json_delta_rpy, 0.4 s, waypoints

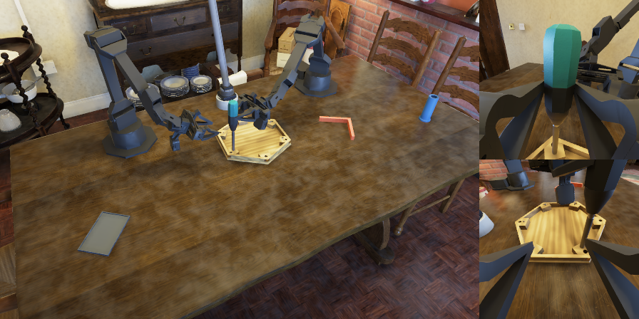R 284 -198 873, 7 88 -48, 100 -7 0, 66. L 339 -136 940, 17 -98 -6, -99 -17 0, 34. Camera 1238 -594 1619, -66 35 -66, 47 88 0

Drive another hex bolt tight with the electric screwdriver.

{"right": {"grip": 0.99}, "left": {"position": {"x": 0.0, "y": 0.0, "z": -0.2}, "rotation": {"roll": -0.1, "pitch": 0.0, "yaw": 0.0}, "grip": 0.36}}
